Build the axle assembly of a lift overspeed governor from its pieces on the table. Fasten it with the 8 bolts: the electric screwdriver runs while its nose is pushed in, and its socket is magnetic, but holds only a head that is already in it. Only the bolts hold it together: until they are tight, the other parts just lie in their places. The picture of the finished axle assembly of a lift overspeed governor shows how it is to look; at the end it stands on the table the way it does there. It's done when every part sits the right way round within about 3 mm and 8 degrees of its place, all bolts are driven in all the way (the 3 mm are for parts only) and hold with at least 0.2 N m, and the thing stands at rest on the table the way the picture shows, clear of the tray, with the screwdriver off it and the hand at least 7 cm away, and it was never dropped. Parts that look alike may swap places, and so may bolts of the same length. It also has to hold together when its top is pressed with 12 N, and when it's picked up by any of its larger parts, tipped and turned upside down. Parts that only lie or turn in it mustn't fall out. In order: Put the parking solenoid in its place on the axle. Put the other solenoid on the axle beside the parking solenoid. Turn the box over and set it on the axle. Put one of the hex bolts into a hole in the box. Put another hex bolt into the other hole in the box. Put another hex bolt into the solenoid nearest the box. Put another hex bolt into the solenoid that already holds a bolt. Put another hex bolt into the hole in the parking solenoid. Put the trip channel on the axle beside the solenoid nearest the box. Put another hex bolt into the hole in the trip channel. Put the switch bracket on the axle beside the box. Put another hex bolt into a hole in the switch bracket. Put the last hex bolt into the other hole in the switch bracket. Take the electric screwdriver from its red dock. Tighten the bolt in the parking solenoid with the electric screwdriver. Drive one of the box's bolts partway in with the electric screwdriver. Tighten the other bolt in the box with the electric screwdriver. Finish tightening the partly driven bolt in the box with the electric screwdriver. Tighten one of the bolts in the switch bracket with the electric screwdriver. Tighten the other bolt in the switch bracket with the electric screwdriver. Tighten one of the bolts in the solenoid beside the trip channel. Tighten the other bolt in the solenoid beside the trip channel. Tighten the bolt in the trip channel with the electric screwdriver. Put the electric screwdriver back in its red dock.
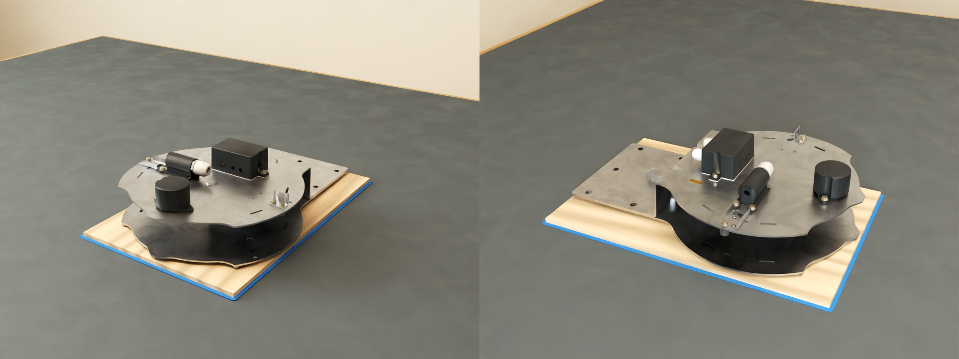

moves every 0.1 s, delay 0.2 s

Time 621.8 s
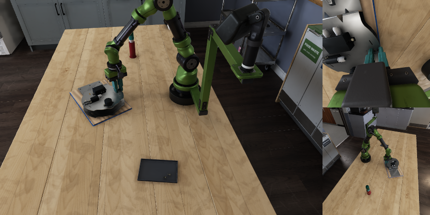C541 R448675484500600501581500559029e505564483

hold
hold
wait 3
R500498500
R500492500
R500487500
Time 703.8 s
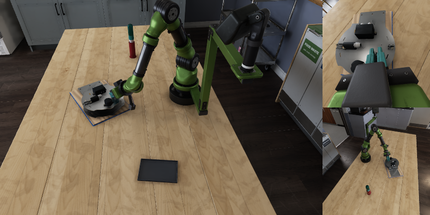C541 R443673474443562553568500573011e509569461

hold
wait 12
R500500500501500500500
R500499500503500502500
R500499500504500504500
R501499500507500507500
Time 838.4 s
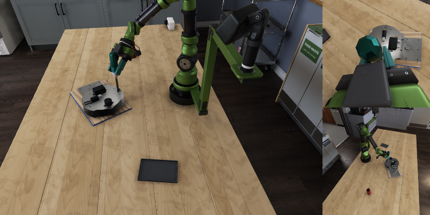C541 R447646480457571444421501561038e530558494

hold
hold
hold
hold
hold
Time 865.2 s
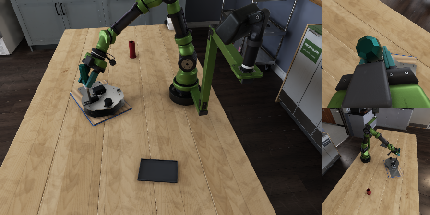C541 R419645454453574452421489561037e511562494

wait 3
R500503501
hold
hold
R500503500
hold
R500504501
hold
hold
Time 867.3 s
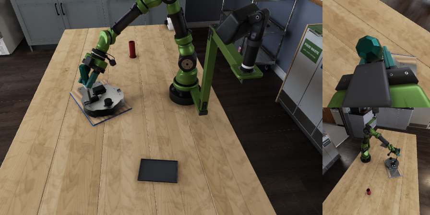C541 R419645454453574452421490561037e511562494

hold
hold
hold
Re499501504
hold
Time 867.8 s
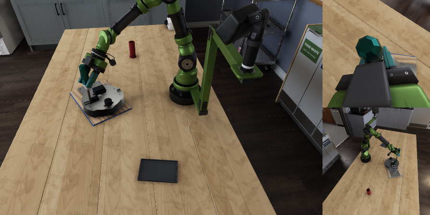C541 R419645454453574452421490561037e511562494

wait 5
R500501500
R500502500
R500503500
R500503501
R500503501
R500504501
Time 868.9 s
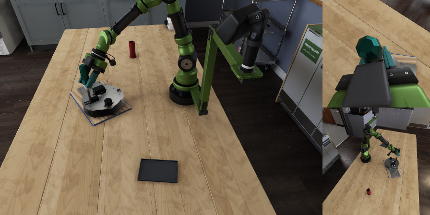C541 R419646454453574452421489561037e510562495

hold
R499503502500500499500
R498503502499500498500
R498503503498500498500
R499503503498500498500
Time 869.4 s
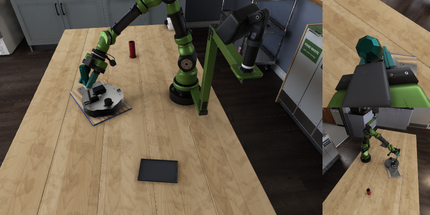C541 R418646455454574451421491560037e509562495

R499503503
R499503502499500498500
R498503503498500498500
R498503503498500498500
R499503502499501498500
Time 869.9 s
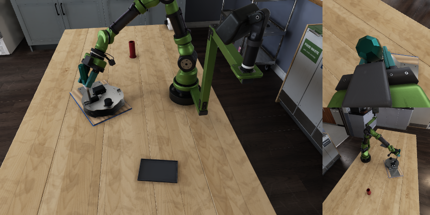C541 R417646456456573447420496560037e508563496

R499502502499501499500
R499503503498500499500
R499503503498500498500
R499503501500500499500
hold
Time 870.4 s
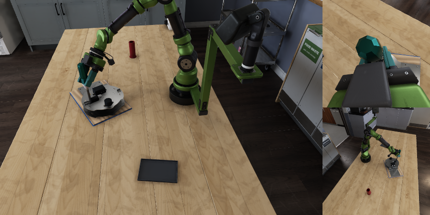C541 R417646457458572445421500561037e506564498

hold
hold
hold
hold
R500500501
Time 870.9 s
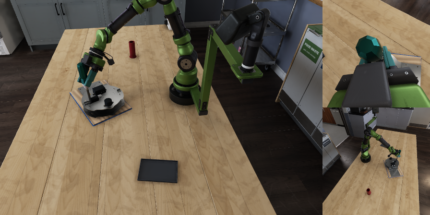C541 R417646457458572445421500561037e506564497

R500499501
R499499500
hold
hold
R500500501
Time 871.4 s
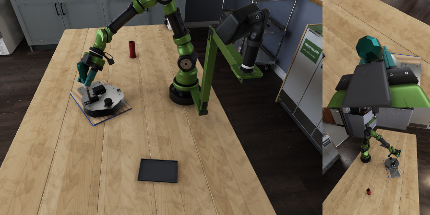C541 R416646457459573445421501561037e506564497

hold
hold
Re499501504
hold
hold
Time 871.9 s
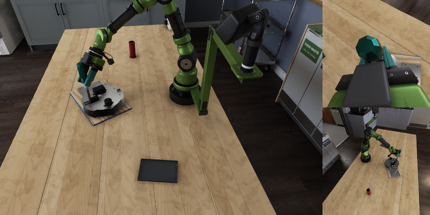C541 R417646457458572445421501561037e506564498

hold
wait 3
R500501500
R500502500
R500503500
R500504500
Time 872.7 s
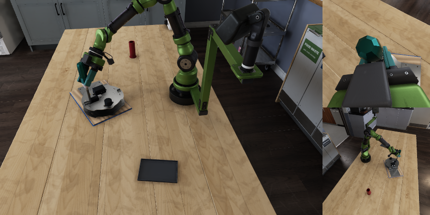C541 R416646457458572445421501561037e506564498

hold
R500503500
R500504500
hold
hold
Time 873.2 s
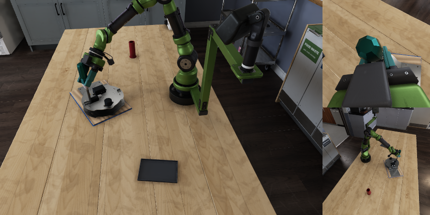C541 R417647457458572445421501561037e506564499

hold
R500504500
hold
hold
hold
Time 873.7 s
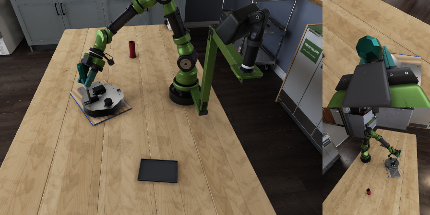C541 R417647457458572445421500561037e506564499

hold
hold
hold
hold
hold
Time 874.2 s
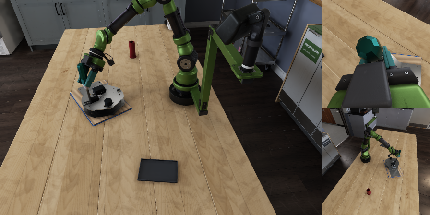C541 R417647457459572445420500560037e506564499

R500504500
hold
hold
hold
hold
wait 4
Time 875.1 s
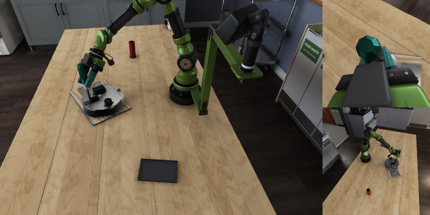C541 R417647457458572445421500561037e506564499

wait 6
R500501500
R499495500
R499491500
R499489501
R497489503
R495494505
R494498507
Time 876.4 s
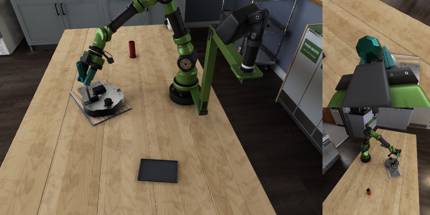C541 R416643458458573445421500561037e507563498

R495501506
R497503504
R499503502
R500502501
R501502500
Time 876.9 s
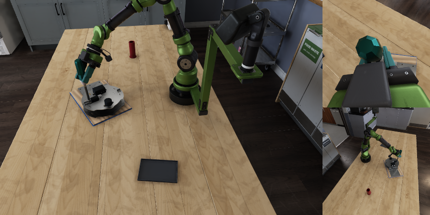C541 R414644460458573445421500561037e505564499

R501502500
R501502500
R501503500
hold
hold
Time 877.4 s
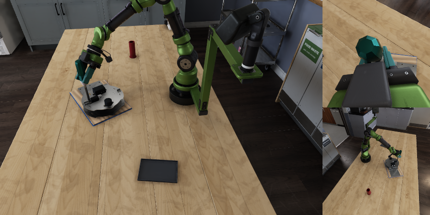C541 R414645460458572445421500561037e505564499

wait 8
R501503500
hold
R501504500
hold
hold
hold
R501504500
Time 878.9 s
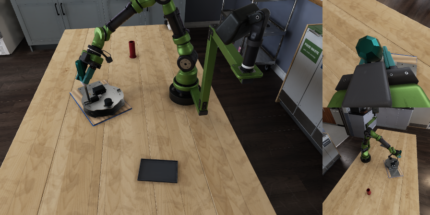C541 R414645461458572445421500561037e505564499

hold
hold
hold
hold
R501504498
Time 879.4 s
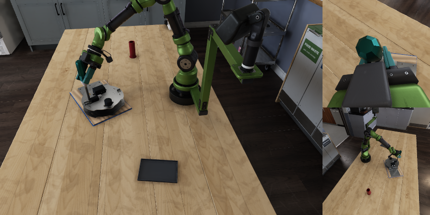C541 R414645461458573446421500561037e505564499

hold
hold
R500502500
R500501500
hold
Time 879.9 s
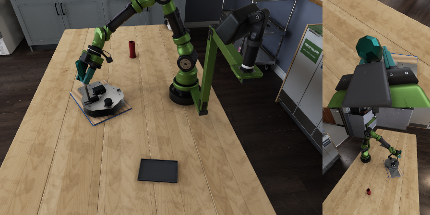C541 R414645460458572445421500561037e505564499

R500500500
hold
hold
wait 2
Re499501505
hold
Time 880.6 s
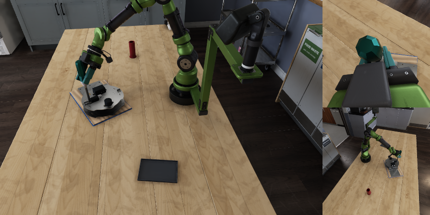C541 R414645460458572445421500561037e505564499

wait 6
R500501501
R500502501
R500504501
hold
R500504500
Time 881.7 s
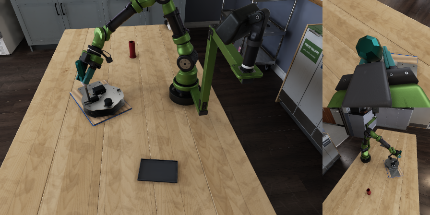C541 R414646460458572445421501561037e505565501

R500505500
hold
R500505500
hold
hold
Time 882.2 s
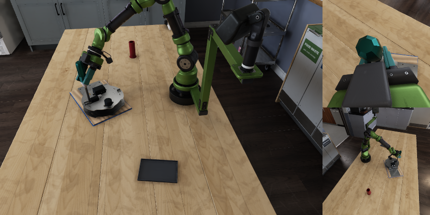C541 R414646460458572445421501561037e504565501

hold
R501505500
hold
hold
R500505500
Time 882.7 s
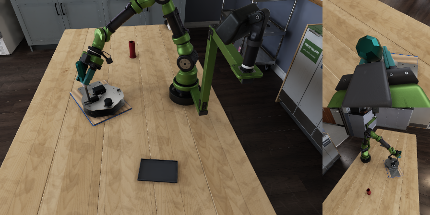C541 R414646460458572445421500561037e504565501

hold
hold
hold
hold
hold
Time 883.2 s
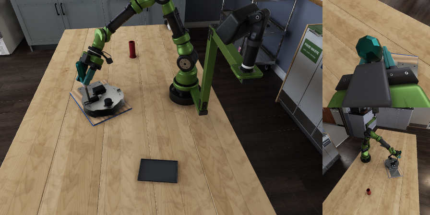C541 R414647460458572445421500561037e504565501

hold
hold
hold
hold
hold
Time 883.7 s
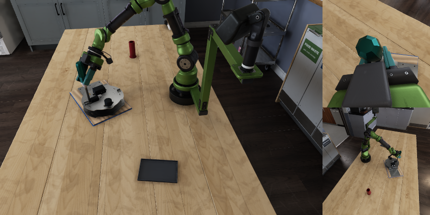C541 R414647460458572445421500561037e504565501

hold
hold
hold
hold
R500504500
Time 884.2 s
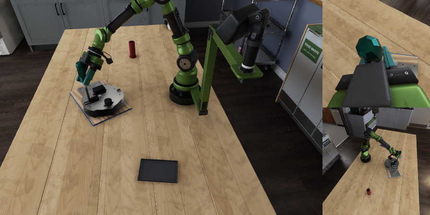C541 R414647460458572445421500561037e504565501

hold
hold
hold
hold
hold
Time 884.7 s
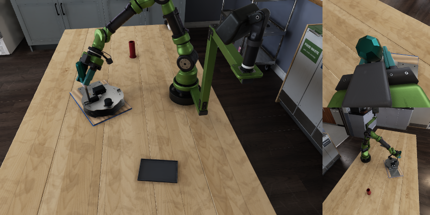C541 R414647460458572445421501561037e504565501

hold
hold
hold
hold
hold
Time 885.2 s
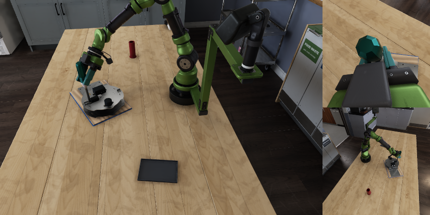C541 R414647460458572445421501561037e504565501

hold
hold
R500504500
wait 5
Re498502506
hold
hold
hold
hold
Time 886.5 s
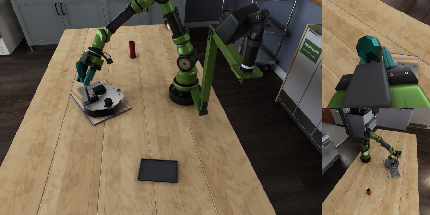C541 R414647460458572445421501561037e504565503

R500503500
R500497500
R499489500
R498479500
R496467499
R496470497
R494477496
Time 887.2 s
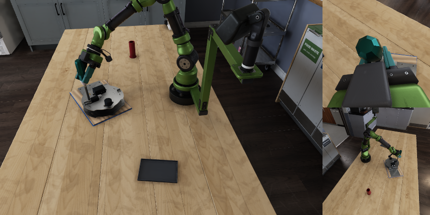C541 R413639460458573445421500561037e507564501

R489486493
R486494488
R487503489
R492510492
R497518496
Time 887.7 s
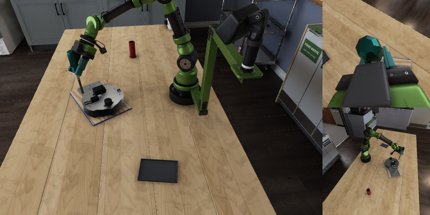C541 R408633456458573445421500561037e504565499

R501523499
R502520501
R502514501
R501509500
R501504500
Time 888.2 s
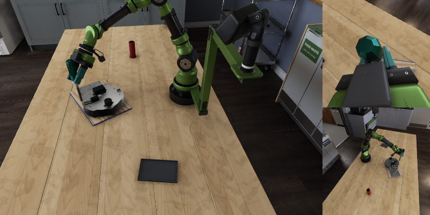C541 R407642455458573445421500561037e500567501

R501502500
R501502500
R501502501
R501502501
R501503501
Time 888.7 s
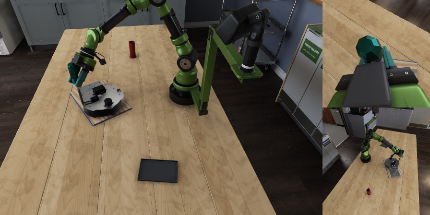C541 R408645455458572445421500561037e499567501

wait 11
R501503500
R501504500
hold
hold
R501504501
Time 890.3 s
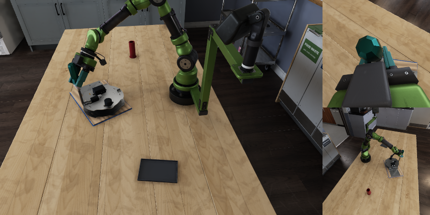C541 R408645455458572445421500561037e499567502

hold
hold
R501504500
hold
hold
hold
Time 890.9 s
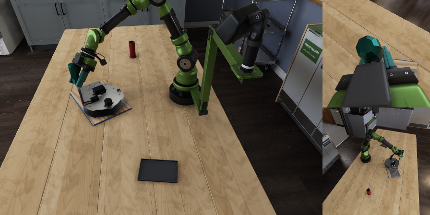C541 R408645455458572445421500561037e499567502

hold
hold
R500501500
R500500500
hold
hold
